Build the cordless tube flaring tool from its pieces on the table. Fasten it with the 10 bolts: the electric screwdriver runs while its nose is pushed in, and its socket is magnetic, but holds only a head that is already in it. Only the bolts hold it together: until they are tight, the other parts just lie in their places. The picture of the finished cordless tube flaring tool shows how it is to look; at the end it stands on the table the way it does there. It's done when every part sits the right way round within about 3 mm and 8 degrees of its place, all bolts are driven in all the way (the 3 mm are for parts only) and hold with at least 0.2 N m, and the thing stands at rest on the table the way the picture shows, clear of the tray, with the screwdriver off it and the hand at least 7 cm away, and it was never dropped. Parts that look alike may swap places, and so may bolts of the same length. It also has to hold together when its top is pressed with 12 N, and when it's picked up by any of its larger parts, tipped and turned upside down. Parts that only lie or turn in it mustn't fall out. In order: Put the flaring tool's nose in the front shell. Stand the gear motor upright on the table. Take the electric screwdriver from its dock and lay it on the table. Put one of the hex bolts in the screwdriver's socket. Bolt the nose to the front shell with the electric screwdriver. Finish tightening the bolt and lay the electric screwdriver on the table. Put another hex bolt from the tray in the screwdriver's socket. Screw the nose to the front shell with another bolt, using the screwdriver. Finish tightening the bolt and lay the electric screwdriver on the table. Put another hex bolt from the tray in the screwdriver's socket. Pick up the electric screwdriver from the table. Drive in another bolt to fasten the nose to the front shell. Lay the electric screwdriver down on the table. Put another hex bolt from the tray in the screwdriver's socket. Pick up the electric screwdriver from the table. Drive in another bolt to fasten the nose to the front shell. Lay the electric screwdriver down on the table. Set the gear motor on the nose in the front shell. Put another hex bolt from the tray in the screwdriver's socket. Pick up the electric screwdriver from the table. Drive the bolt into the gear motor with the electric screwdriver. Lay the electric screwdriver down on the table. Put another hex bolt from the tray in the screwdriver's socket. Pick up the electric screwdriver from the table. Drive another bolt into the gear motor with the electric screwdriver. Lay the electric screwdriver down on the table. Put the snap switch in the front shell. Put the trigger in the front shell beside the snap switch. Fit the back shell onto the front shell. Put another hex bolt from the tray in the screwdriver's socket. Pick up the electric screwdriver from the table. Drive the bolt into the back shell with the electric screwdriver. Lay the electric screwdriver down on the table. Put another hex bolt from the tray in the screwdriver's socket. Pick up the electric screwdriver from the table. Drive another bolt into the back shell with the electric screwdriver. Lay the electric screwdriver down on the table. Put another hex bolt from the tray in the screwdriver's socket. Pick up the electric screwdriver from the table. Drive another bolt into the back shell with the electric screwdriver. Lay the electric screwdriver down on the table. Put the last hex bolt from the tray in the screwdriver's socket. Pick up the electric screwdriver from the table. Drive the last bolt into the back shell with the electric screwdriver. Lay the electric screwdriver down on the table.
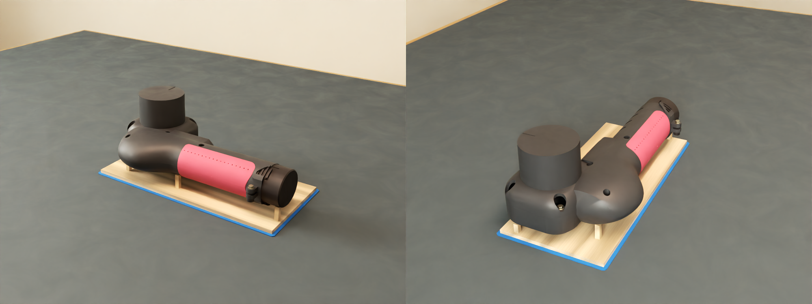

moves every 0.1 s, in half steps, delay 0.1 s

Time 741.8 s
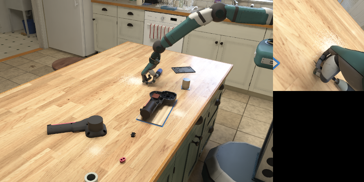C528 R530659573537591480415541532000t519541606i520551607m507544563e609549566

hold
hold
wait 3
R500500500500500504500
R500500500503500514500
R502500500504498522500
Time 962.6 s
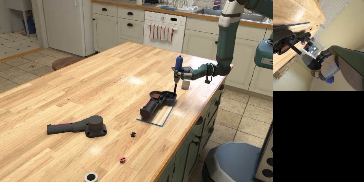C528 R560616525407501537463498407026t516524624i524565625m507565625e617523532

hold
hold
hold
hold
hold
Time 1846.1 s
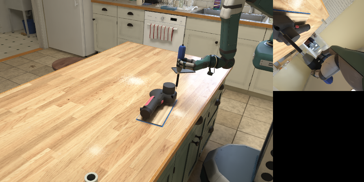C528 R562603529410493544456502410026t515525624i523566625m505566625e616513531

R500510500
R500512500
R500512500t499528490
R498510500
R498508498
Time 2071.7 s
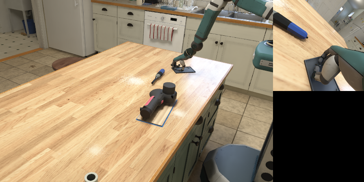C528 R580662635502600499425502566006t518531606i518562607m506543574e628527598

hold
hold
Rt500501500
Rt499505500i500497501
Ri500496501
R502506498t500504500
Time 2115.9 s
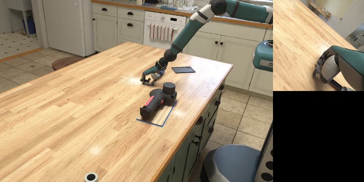C528 R526663573497599487407502537000t518536606i519556607m506544574e606539562

Ri499506501
Rt500503501i500498502
Rt500503501
Rt500504500
Rt500503500i501495500
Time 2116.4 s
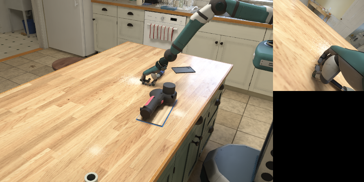C528 R525662573497599487407502537001t518535607i518559608m506544574e606539562

Ri501495500
Ri500495500
Rt500502500i500495500
Ri500496500
Rt499502500
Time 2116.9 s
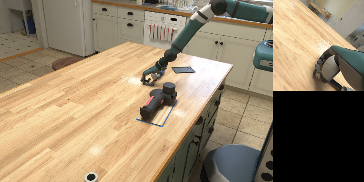C528 R526663573497599487407502537000t518538606i519554608m506544574e606539562

Rt499504500
Ri500500501
Rt500501499i500498499m500500499
Rt500502498i501496498m500500497
R500506500
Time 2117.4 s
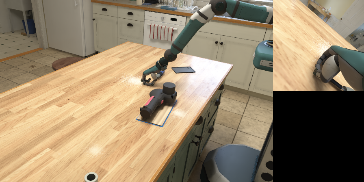C528 R526662573497599487407502537000t518539606i519552608m506544574e606539562

Rm500500497
Rt500503499m500500497
Rm500500497
Rm500500497
Rm500500497
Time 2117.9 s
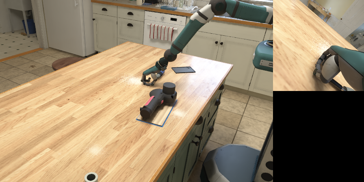C528 R526663573497599487407502537000t518539606i520551607m506544569e606539562

Rm500500497
Rm500500497
hold
R502502500
R502500500
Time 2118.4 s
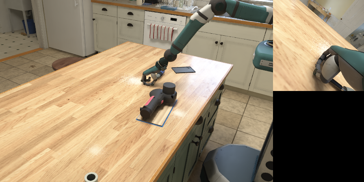C528 R526663573497599487407502537000t518539606i520551607m506544565e606539562

R502498500
R502496498
R500492498
R500488498
R500484500
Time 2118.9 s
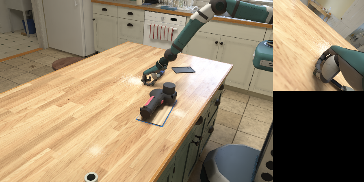C528 R526662573498599487407503537000t518539606i520551608m506544565e606538562

R500486500
hold
hold
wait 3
R500500500500500502500
R500498496501500508500m500500501
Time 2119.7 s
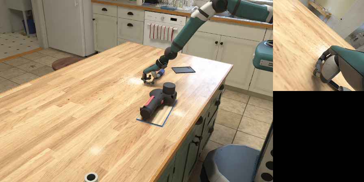C528 R526659573497599487407502537000t518539606i520551608m506544565e607536562

R503496492503500516500
R505494486504498524500t501503499
R510494483505496531500
R510494483507496533500
R510494483507496535500i500496498
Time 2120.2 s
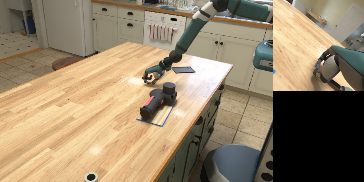C528 R526658570482598490408486536000t518539606i520551608m506544566e607535561

R510496483507498535500
R509500487505498533500t501504498
R510508501504500520500i501496497m500501499
R513514517501504510500m500501498
R510510519
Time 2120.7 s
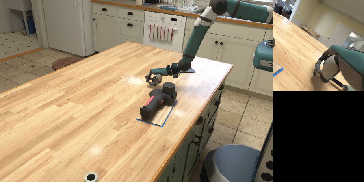C528 R528658568456590495414460532000t518539606i519551608m506545565e606540561

R505504512
R501502506m500500499
Ri501495497
R500500502500500500500
hold
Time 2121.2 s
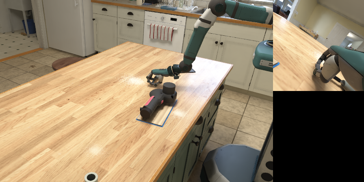C528 R529659571455589495415459534000t519539606i519551608m506545563e606541561

R500500500
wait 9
Rt500504498
hold
hold
hold
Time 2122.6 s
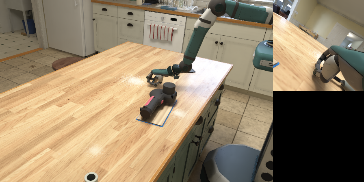C528 R529659571455589495415459534000t518539606i519551608m506545563e606541561

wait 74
R502500500
R504498502
R506498505
R505498507500502500500
R503500506
hold
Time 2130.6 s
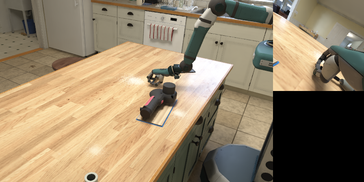C528 R530659571455589496415459534000t518539606i519551608m506545563e606540562

R500500502502500504500
hold
R502498502502500504500
R504498500502500504500
R504500500501500506500
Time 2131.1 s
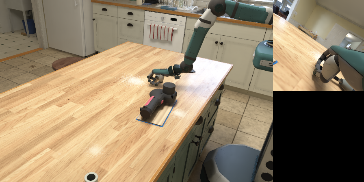C528 R530658572453588497417457534000t519539606i519551608m506545563e606541562

R502502500501500506500i501495496
R500502502
R498500502502500504500
R498498502502500504500
R500498500502500504500
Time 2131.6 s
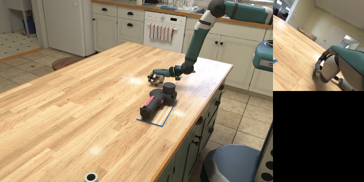C528 R530658572449586498418453534000t519539606i520551608m506545563e606543562

R502500500
hold
hold
hold
hold
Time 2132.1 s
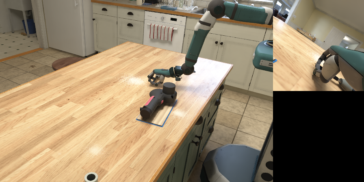C528 R530658573448585498419451533000t519539606i520551608m506545563e606543562

hold
hold
hold
hold
hold
hold
hold
hold
hold
hold
hold
hold
hold
hold
hold
hold
hold
hold
hold
hold
hold
hold
hold
hold
hold
hold
hold
hold
hold
hold
hold
hold
hold
hold
hold
hold
hold
hold
hold
hold
hold
Rt499504498
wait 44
R500500500500500498500
R500500500499500490500
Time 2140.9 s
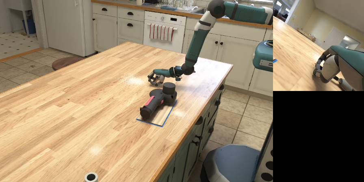C528 R530658573448585498419451533000t519539606i520551608m506545563e606543562

R500502502495500484500
R498502502494502479500
R498500504492502477500
R498500502492502477500t500503499
R498500502494502477500m500500501
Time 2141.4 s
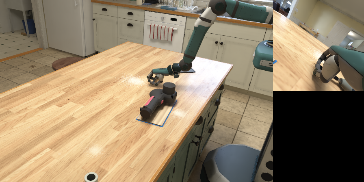C528 R530659573460592495414464535000t518539606i520551608m506545563e606539562

R500500502494502477500
R500498502492502479500
R500498502492504479500
R500500502494502477500t499504498m500500499
R498498502494502477500
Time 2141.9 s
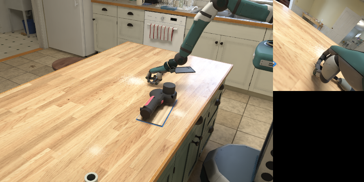C528 R531659573480597489409486540000t519539606i520551608m506545564e608534562

R498500502494502477500
R498500502494502477500
R498500500494502477500
R498500500494502479500
R498500502494502479500
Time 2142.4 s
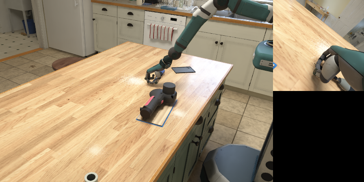C528 R531659573498599484409505541000t519539606i520551608m507545563e608533562

R498500502494502477500
R498500502494500477500
R500500502496500478500
R500500500496502480500
R500500502494502479500
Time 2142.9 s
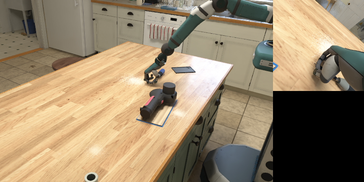C528 R531659573517596479412524541000t518539606i520551608m507545563e607536563

R500500502496500478500t500503499
R498502502496500478500i501496497m500500501
R498502502496502480500m500500502
R500502500497502488500
Ri500495497
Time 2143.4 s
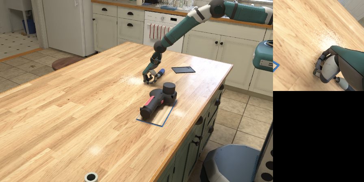C528 R532659573535590475419542541000t519539606i520551607m506545564e606544563

R500500500t499504498
Rm500500499
Rm500500498
hold
hold
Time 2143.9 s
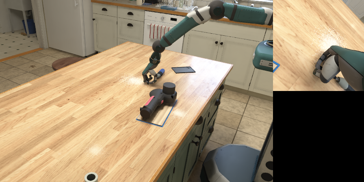C528 R532659573536590474420544541000t519539606i519551608m507545563e606545563

hold
hold
hold
hold
hold
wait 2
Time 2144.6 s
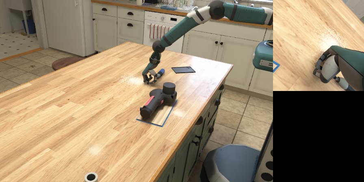C528 R532659573536590474420544541000t518539606i519551608m507545563e606545563

hold
hold
hold
hold
hold
hold
hold
hold
hold
hold
hold
hold
hold
hold
hold
hold
hold
hold
hold
Rt500504498
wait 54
Ri501497498
Rt500501499i500499499
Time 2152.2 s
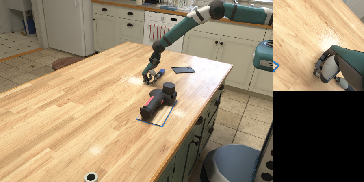C528 R532659573536590474420544541000t518539606i519551607m507545563e606545563

Rt500499500i500501500
Rt500497500i499503500
Rt500495500i499505500
Rt500493500i499509500m500501503
Rt499496500m500500505
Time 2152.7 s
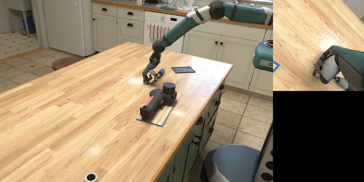C528 R532659573536590474420544541001t518534606i519556607m507545563e606545563

Rt499499500m500500506
Rm500500506
Rt500501500m500499504
R500498500m500500502
R500492502m500500502
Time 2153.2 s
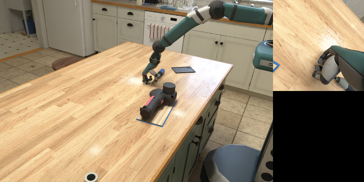C528 R532659573536590474420544541004t517533606i518561607m507544571e606545563

R498486502
R498488502
Rm500499501
hold
Rm500499501
Rm500500501
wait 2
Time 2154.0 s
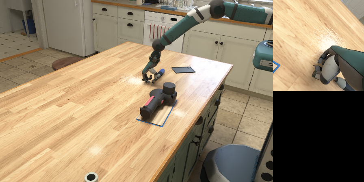C528 R532657573536590474420544541004t518533606i518561607m507544574e606544563

R501486506500502500500
R505466516
R515454537503502506500
R527450563507500517500
R537458582512496525500
R540470588517494530500
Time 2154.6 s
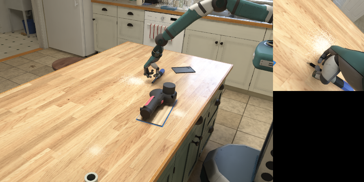C528 R534649580531592476418539543004t518533606i518561607m507544574e609533567

R542480588521494532500
R542484588523494532500
R539488578522496528500
R532494565518498520500
R524502548513500511500
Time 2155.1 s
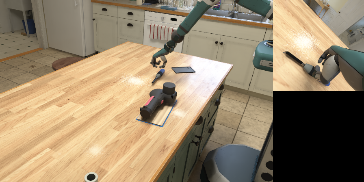C528 R543644603505600494410507543004t518533606i518561607m507544574e617519576

R517510536506502505500
R512510523502504502500
hold
R502502502
hold
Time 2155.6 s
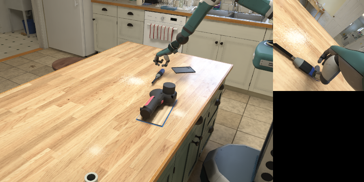C528 R547645611500600500410499544004t518533606i518561607m507544574e619520579

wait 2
Rt500499501i500501502m500500501
Rt500494507i499509510m499501507
Rt500480517i499524518m498511532
Rt499464517i501534515m499540548
Rt499463509i504531506m500553541
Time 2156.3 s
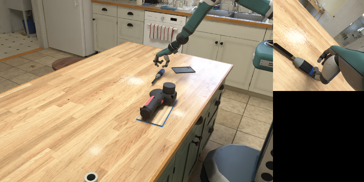C528 R547645611500600500410500544026t518521619i517578623m505547595e619520579

Rt498475501i505518500m500547519
Rt498488498i505510498m502529503
Rt499495499m501514500
hold
hold
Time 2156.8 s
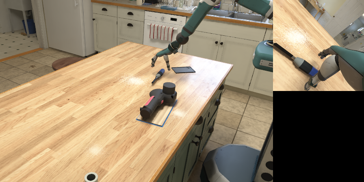C528 R547645611500600500410500544096t515488623i523605624m506605626e619520579

hold
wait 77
R500504498500498500500t500513501i500488501m500491499
R499512490502496498500t500516501i500486501m500488499
R497524484502494498500t500514501i500487501m500489500
R495536484502492498500t500512500i500489500m500488500
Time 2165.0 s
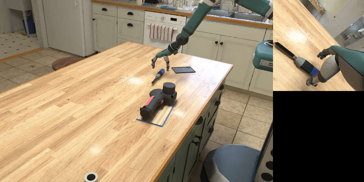C528 R547648609501600501409500542076t516502624i523592626m506595625e618521579

R493542487504492498500t499506500i500496500m500488500
R495538491t499505500i500497500m500495500
R498528496i500497500m500496500
R500516498t500505500i500497500
R500508498t501515499i500493500m500493499
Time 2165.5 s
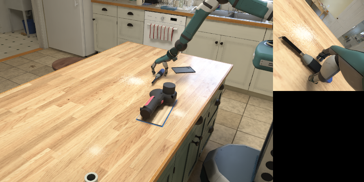C528 R546656607501600503408500538061t515509625i523585626m506585625e615527579

Rt502525496i500488499m500488498
Rt500496500i501500500m501500500
Rt499500501i500495500m500496501
R500500500t499493501i500495500m500497501
Rt500498500i500495499m500496500
